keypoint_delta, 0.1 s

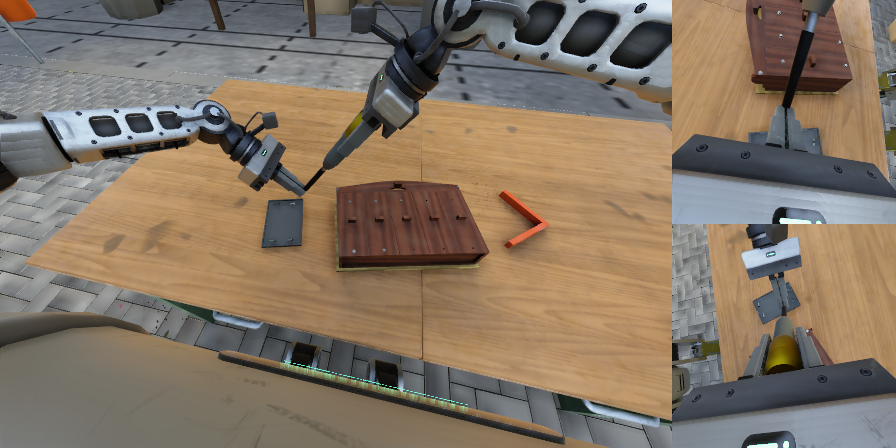R 22 234 341, -56 82 11, 20 0 98, 34. L -83 374 362, 71 69 -15, -20 -1 -98, 2. Base. Head 11 55. Camera 1234, 0 82 58, 100 0 0

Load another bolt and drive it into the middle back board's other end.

R497502500503500511499500493 L501496499503498505502498496
